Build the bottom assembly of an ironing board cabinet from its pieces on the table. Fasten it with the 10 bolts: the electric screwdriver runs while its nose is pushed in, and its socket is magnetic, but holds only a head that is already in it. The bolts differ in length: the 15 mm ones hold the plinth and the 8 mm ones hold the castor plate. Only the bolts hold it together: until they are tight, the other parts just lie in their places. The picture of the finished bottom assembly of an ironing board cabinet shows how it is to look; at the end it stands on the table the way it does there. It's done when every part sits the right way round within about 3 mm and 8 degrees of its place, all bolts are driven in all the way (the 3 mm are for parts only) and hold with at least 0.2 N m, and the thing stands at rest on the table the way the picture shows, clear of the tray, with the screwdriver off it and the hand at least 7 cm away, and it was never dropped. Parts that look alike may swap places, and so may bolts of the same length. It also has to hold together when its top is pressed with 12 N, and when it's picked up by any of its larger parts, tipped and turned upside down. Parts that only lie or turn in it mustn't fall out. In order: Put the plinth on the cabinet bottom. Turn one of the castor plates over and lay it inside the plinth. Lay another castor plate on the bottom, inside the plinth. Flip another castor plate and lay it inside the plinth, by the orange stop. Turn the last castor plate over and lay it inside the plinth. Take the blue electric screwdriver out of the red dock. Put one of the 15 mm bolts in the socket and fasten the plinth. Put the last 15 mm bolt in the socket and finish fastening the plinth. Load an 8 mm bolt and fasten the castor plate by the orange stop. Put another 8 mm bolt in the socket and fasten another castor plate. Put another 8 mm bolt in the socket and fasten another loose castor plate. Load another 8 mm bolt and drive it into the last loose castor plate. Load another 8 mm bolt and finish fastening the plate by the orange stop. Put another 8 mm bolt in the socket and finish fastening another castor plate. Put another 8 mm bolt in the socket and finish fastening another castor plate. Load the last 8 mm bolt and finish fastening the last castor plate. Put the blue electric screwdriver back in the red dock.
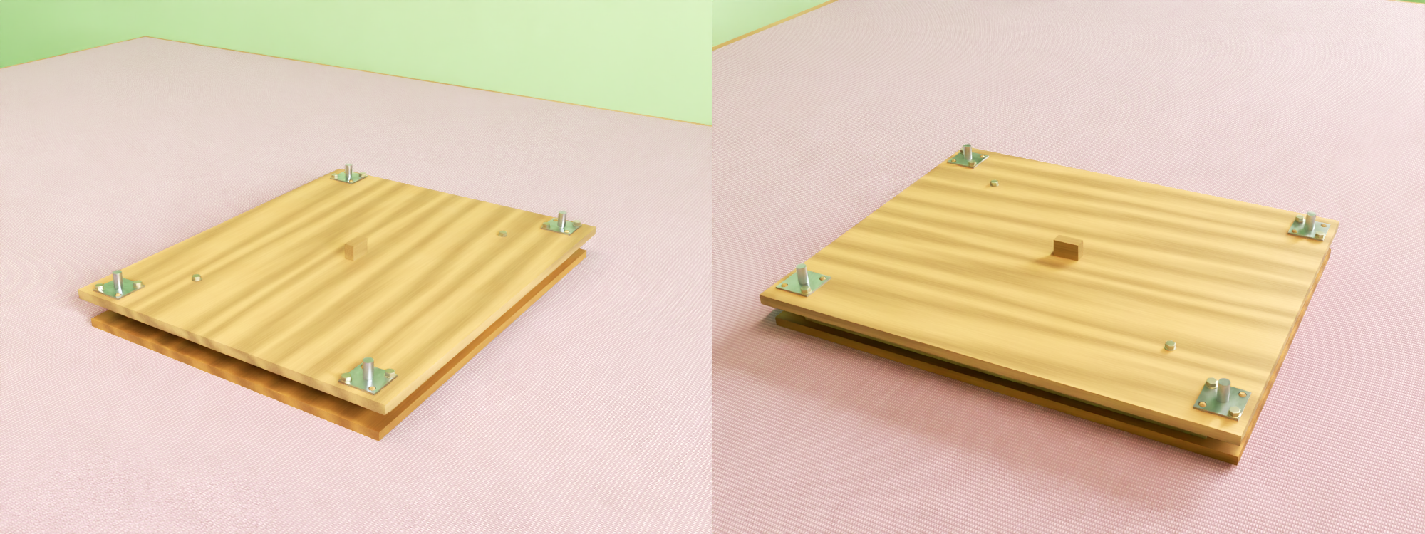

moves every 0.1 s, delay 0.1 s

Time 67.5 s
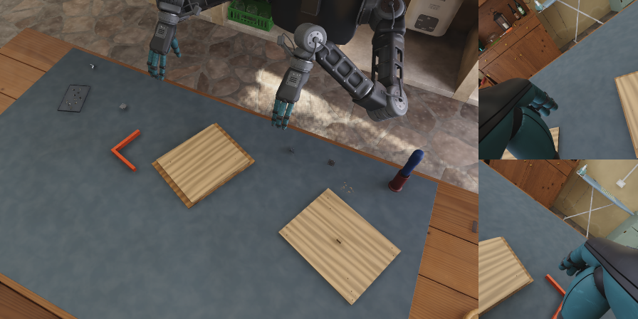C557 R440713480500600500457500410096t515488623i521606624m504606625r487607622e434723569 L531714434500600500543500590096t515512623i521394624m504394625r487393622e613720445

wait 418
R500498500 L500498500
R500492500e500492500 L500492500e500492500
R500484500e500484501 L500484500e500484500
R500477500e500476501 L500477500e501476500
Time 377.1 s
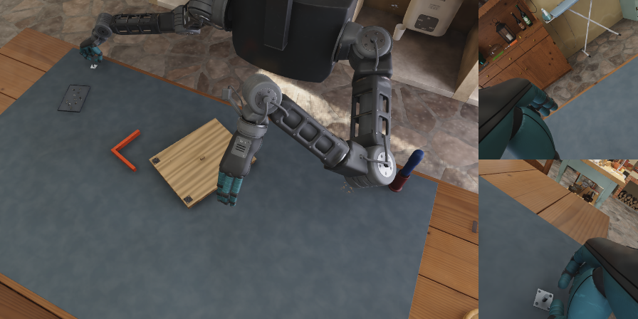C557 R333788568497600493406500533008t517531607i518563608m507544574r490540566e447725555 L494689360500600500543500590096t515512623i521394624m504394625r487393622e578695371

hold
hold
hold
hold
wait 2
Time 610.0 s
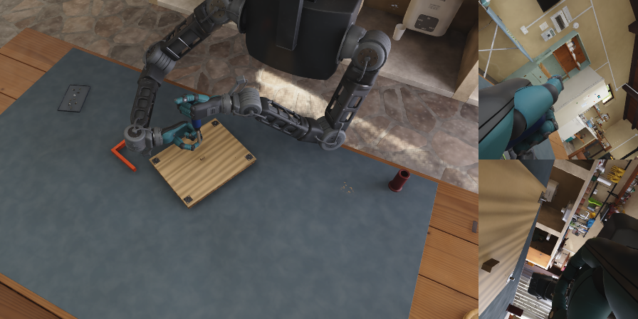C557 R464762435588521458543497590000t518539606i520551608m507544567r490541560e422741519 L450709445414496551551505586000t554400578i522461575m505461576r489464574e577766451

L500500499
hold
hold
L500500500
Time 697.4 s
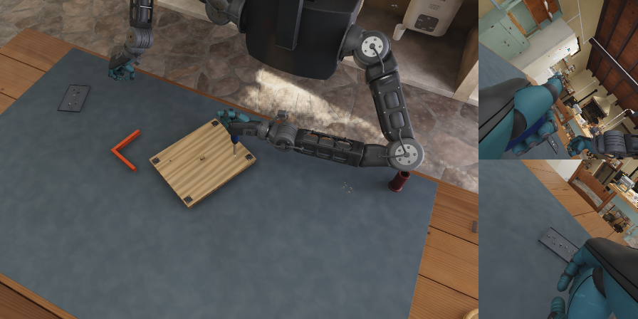C557 R384762512500600500400500503003t517534606i518560608m506544575r490540566e431643565 L486730450444495583583504556000t555400578i522463573m505462574r489465572e620729403

hold
hold
hold
hold
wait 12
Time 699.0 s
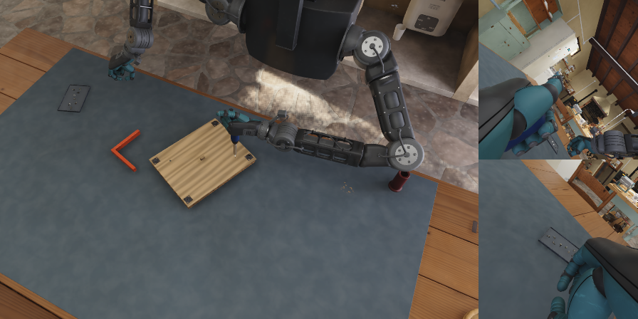C557 R384762512500600500400500503003t517534606i518560608m506544575r490540566e431643565 L486730450444495583583504556000t555400578i522463573m505462574r489465572e620729403

hold
hold
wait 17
L500501500
L501504500
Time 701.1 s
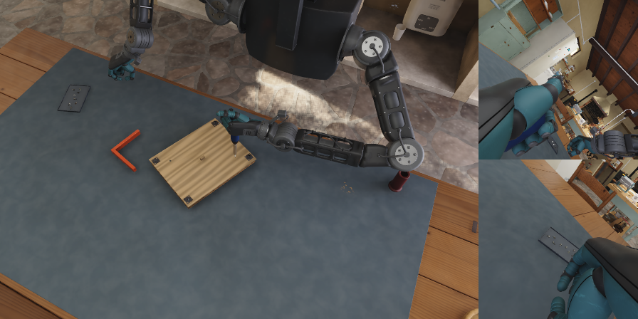C557 R384762512500600500400500503003t517534606i518560608m506544575r490540566e431643565 L486730450444495583583504556000t555400578i522463573m505462574r489465572e620729403

L500505500
L500505500
hold
L500501500
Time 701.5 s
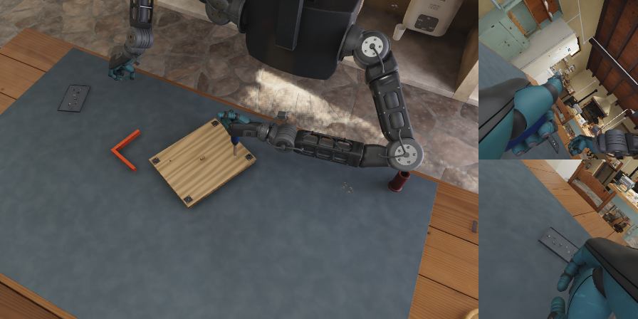C557 R384762512500600500400500503003t517534606i518560608m506544575r490540566e431643565 L486731450444495583583504556000t555400578i522463573m505462574r489465572e620730404

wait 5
L500500500
hold
L500501500
hold
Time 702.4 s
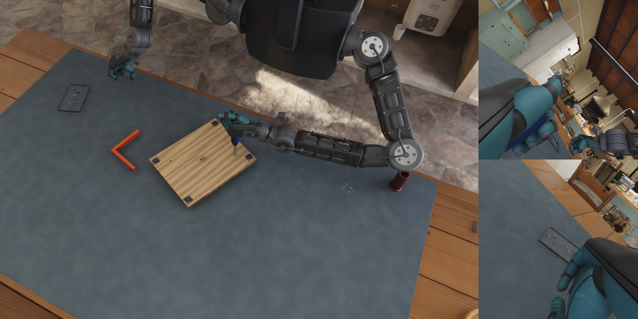C557 R384762512500600500400500503003t517534606i518560608m506544575r490540566e431643565 L486732450444495583583504556000t555400578i522463573m505462574r489465572e620730404

hold
L500500500
L500501500
hold
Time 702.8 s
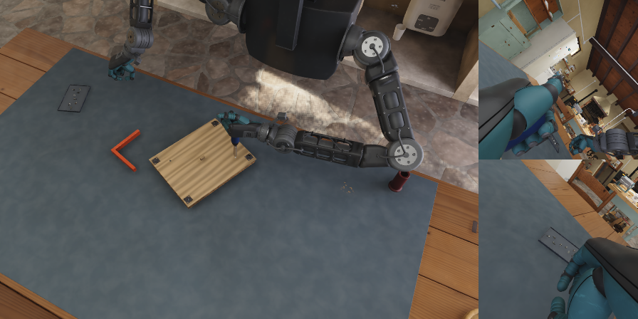C557 R384762512500600500400500503003t517534606i518560608m506544575r490540566e431643565 L486732451444495583583504556000t555400578i522463573m505462574r489465572e620730404

hold
L500500500
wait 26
L500502500
L499505500
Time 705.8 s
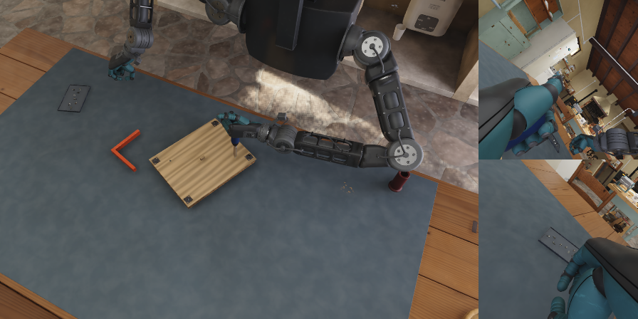C557 R384762512500600500400500503003t517534606i518560608m506544575r490540566e431643565 L486733451444495583583504556000t555400578i522463573m505462574r489465572e620730404

L499506501
L500506501
L500506501
L500508500i500499495
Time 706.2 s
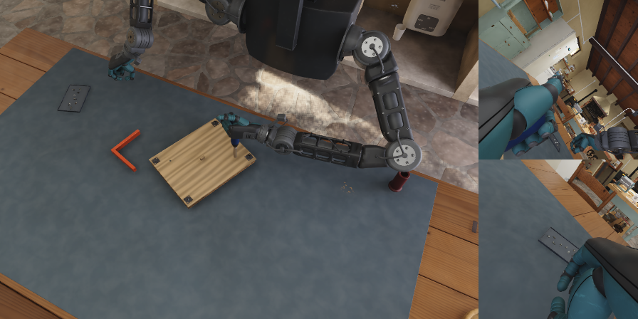C557 R384762512500600500400500503003t517534606i518560608m506544575r490540566e431643565 L486735451444495583583505556000t555400578i522463573m505462574r489465572e619731404

L500507500m500498494
hold
hold
L500505501
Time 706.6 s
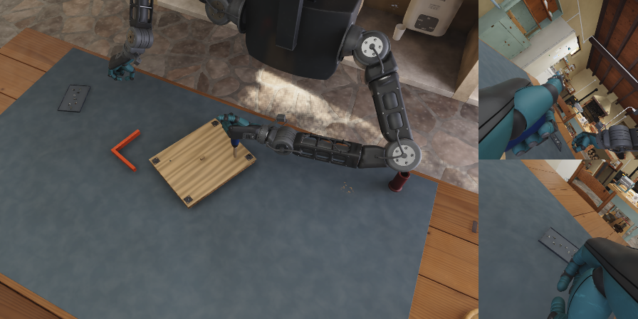C557 R384762512500600500400500503003t517534606i518560608m506544575r490540566e431643565 L486736451444496583583505556000t555400578i522463573m505463574r489465572e619731404

hold
hold
L501505499
hold
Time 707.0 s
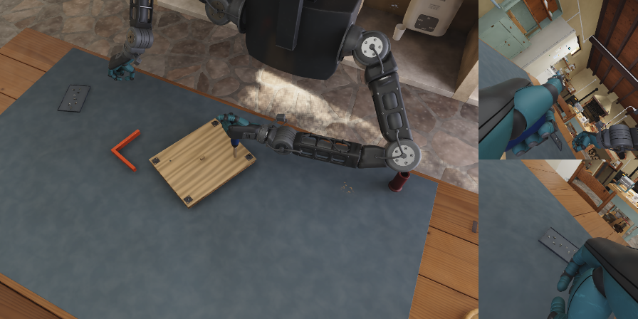C557 R384762512500600500400500503003t517534606i518560608m506544575r490540566e431643565 L486736452444497583583505556000t555400578i522463573m505463574r489465572e619731404

L501506498
hold
hold
hold
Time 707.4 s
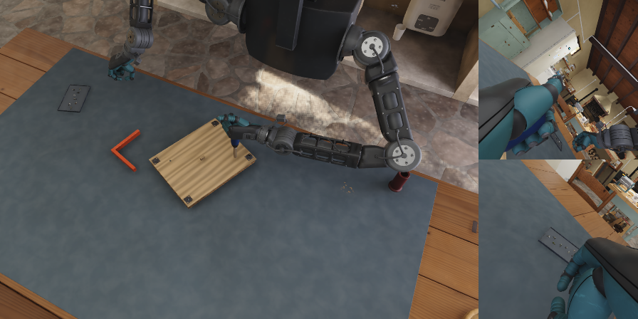C557 R384762512500600500400500503003t517534606i518560608m506544575r490540566e431643565 L486736451444497583583505556000t555400578i522463573m505463574r489465572e619731404

hold
hold
L500506500
hold
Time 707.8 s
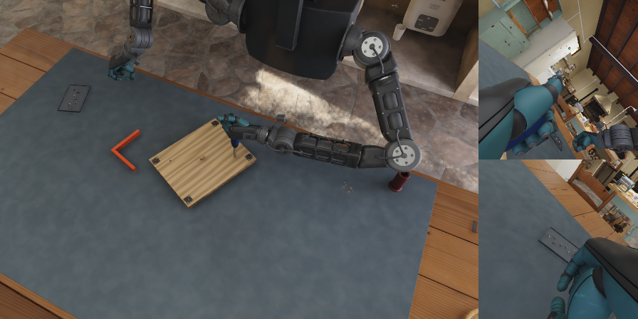C557 R384762512500600500400500503003t517534606i518560608m506544575r490540566e431643565 L486736451444497583583505556000t555400578i522463573m505463574r489465572e619731404

hold
hold
hold
hold
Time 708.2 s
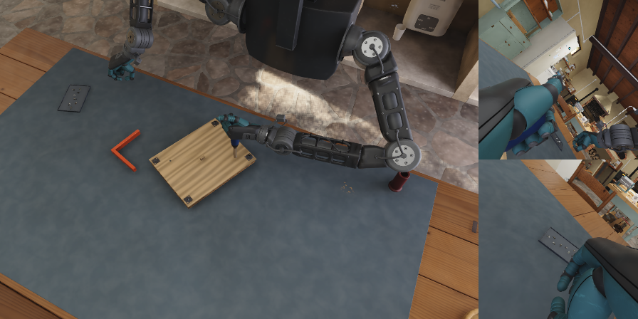C557 R384762512500600500400500503003t517534606i518560608m506544575r490540566e431643565 L486736451444497583583505556000t555400578i522463573m505463574r489465572e619731404

L501506499
hold
hold
hold
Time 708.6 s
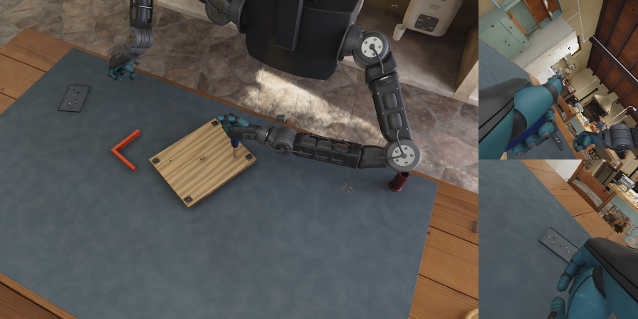C557 R384762512500600500400500503003t517534606i518560608m506544575r490540566e431643565 L486737451444497583583505556000t555400578i522463573m505463574r489465572e619731404

hold
hold
hold
hold
